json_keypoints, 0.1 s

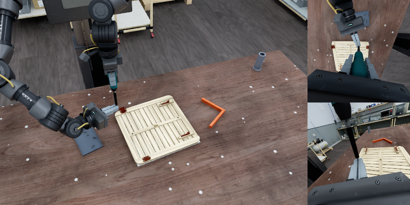R 437 0 154, -41 88 -24, 91 42 0, 2. L 433 8 316, -1 1 -100, -99 12 1, 34. Base. Camera 1189 -86 1007, -63 22 -74, 32 95 1
{"right": {"points": [485.9, -105.9, 182.4, 427.0, -4.7, 154.1, 446.7, 4.5, 154.1]}, "left": {"points": [433.9, 7.5, 436.0, 406.0, 11.3, 316.3, 460.0, 4.8, 315.8]}, "base": [0.0, 0.0, 0.000]}

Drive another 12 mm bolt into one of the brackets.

{"right": {"points": [486.2, -105.8, 183.1, 426.6, -4.8, 154.9, 447.3, 4.8, 155.0]}, "left": {"points": [435.2, 7.6, 435.9, 424.3, 13.2, 316.1, 442.1, 3.2, 315.7]}}
